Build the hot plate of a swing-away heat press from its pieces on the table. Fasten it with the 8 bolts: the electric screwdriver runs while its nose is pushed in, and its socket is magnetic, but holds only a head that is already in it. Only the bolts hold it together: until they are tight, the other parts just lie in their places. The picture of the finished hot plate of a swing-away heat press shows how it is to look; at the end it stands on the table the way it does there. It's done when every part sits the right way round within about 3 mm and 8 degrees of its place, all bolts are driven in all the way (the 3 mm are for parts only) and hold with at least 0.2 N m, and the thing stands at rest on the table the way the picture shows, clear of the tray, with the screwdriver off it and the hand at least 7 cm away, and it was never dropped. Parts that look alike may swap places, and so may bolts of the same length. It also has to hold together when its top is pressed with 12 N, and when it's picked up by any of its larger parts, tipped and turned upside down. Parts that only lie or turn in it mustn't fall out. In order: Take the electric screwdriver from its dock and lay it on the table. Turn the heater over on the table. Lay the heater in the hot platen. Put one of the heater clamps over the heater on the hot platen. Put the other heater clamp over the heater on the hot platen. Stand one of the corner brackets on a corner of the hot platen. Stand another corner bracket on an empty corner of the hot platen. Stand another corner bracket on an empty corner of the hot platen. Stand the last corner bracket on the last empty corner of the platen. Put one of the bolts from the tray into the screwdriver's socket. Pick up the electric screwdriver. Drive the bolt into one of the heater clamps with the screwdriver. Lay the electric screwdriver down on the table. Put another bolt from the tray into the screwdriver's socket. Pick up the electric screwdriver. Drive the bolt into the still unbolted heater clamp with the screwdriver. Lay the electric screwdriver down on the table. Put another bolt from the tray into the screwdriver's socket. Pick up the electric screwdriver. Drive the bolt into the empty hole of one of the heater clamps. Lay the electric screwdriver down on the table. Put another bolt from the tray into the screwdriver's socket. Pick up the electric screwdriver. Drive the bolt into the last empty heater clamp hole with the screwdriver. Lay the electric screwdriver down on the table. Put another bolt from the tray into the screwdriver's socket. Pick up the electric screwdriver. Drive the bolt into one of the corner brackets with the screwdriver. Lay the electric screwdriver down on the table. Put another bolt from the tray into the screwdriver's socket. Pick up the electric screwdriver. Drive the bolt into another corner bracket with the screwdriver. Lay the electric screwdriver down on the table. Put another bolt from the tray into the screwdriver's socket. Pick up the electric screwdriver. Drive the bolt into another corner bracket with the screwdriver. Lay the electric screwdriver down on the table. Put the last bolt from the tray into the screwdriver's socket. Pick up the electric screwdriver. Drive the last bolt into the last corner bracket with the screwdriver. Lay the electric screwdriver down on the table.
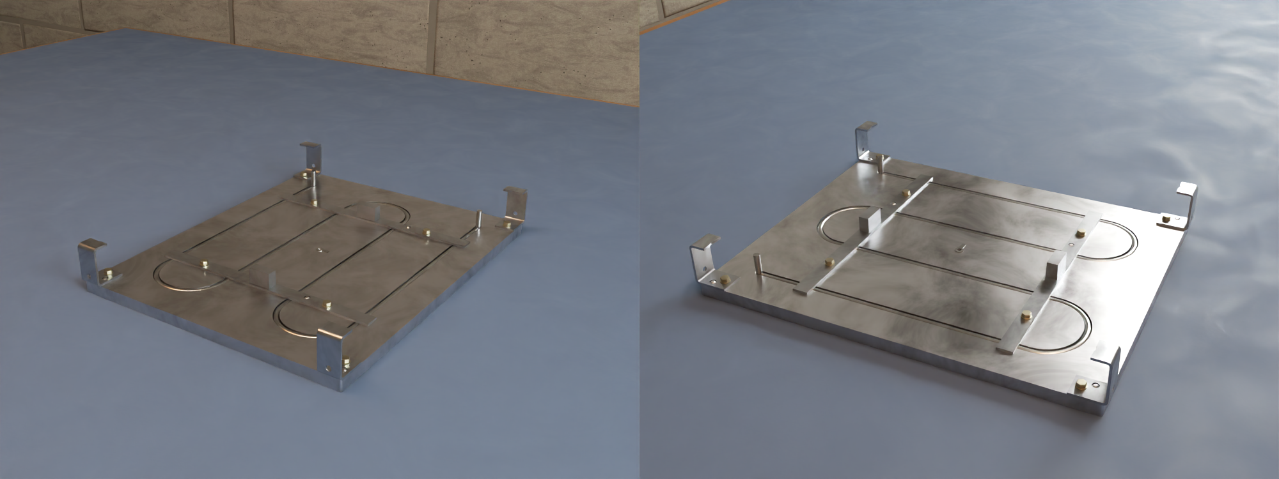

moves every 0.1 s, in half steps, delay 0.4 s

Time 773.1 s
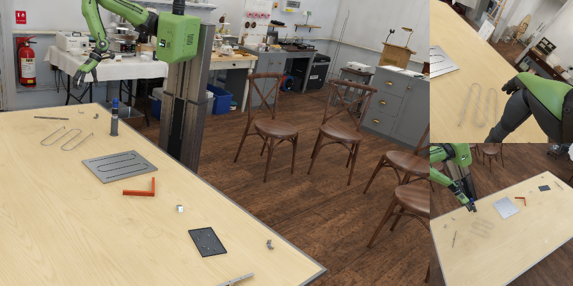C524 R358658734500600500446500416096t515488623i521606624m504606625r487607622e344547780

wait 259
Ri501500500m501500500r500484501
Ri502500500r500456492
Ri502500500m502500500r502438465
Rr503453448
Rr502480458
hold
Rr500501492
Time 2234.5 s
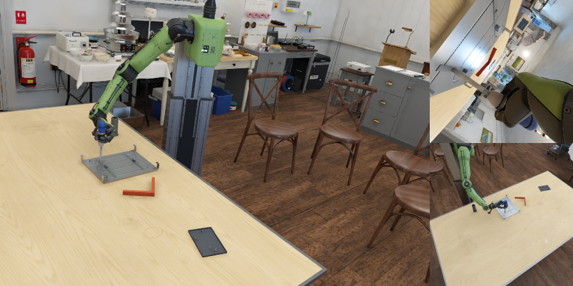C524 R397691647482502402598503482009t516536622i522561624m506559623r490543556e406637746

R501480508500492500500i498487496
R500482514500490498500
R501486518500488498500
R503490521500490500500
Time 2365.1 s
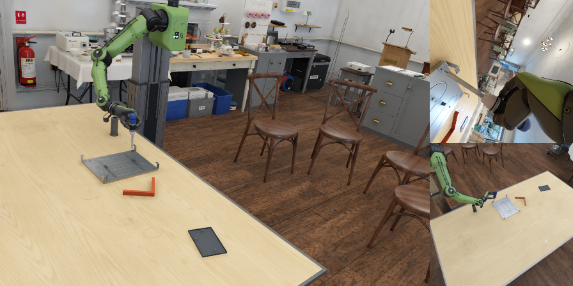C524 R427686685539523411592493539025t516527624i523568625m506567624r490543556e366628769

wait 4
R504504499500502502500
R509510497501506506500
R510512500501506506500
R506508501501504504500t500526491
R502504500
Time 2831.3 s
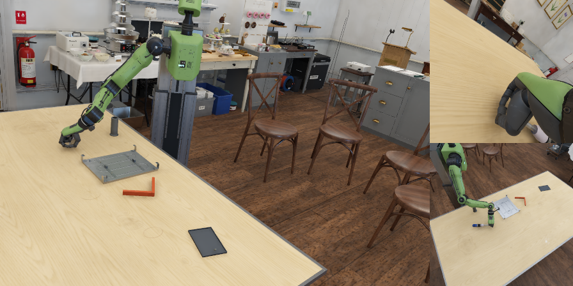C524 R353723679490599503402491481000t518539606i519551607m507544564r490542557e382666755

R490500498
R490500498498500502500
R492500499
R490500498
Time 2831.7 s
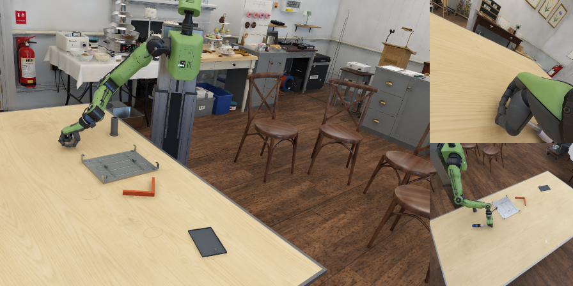C524 R351723679489599489402487482000t518539606i519551608m507544564r490542557e378664762

R492500499
R492498499
R492498501500500502500
R492498501
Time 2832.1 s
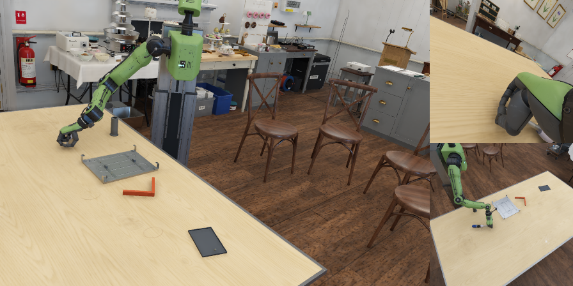C524 R349723679488599488403486482000t518539606i519551608m507544564r490542557e377664762

hold
hold
hold
hold
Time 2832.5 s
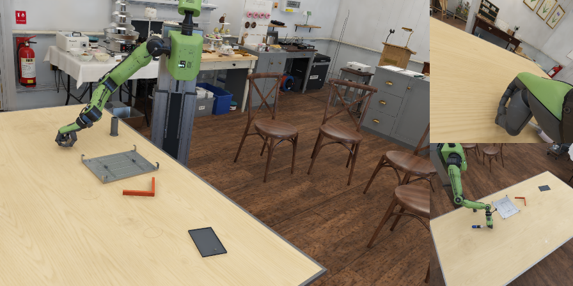C524 R347723678488598487403486482000t518539606i519551608m507544564r490542557e377663762

hold
hold
hold
R500498498502500500500
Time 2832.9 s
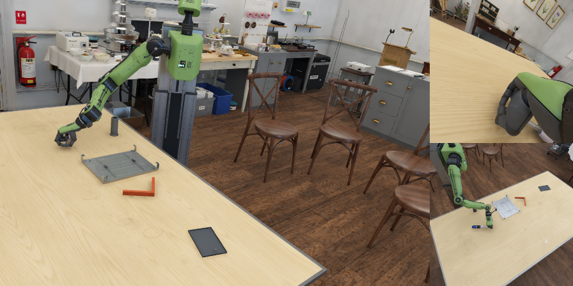C524 R347723678487598488403485482000t518539606i519551608m507544564r490542557e376663762

R501498494
R503500492504500499500
R503502494506500499500
R501500496
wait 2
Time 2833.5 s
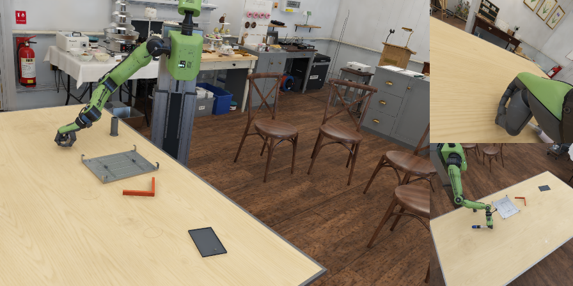C524 R347723678487599488403486482000t518539606i519551608m507544564r490542557e377663761

hold
hold
hold
hold
hold
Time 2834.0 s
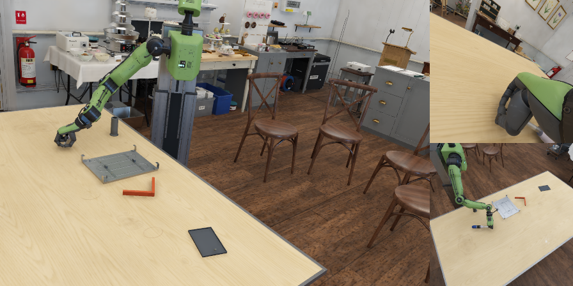C524 R347723677488599491403486482000t518539606i519551608m507544564r490542557e378664759

R500494500
R500484502500502502500
R499470506499502506500
R500460510501502508500
R501458516501502508500
R501460520500502510500
R498468524500502510500
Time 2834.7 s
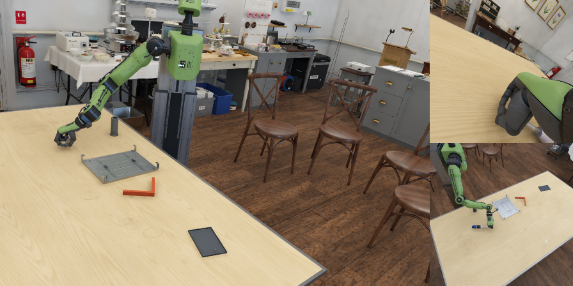C524 R347722677487599491403486482000t518539606i519551608m507544564r490542557e377663759

R497476520
R498486514499500504500
hold
R502498500500500500500
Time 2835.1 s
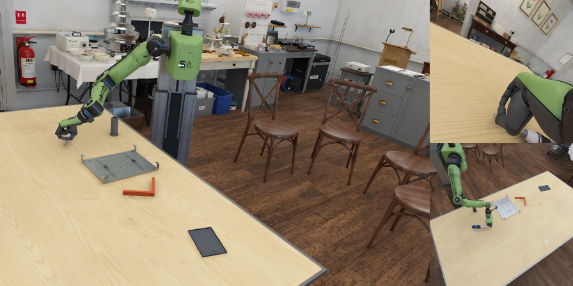C524 R347713680481598491403480484000t518539606i519551608m507544564r490542557e373660762

hold
R500500500
hold
hold
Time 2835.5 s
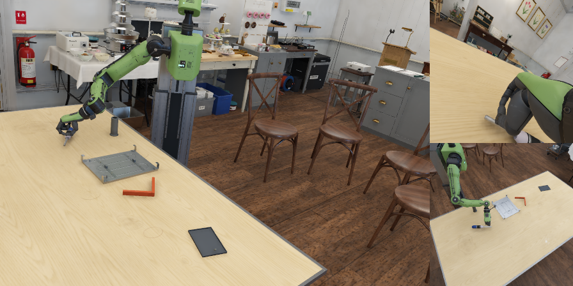C524 R346710683477597491404476484000t518539606i519551608m507544564r490542557e370657765

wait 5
Rt499502499
hold
hold
hold
hold
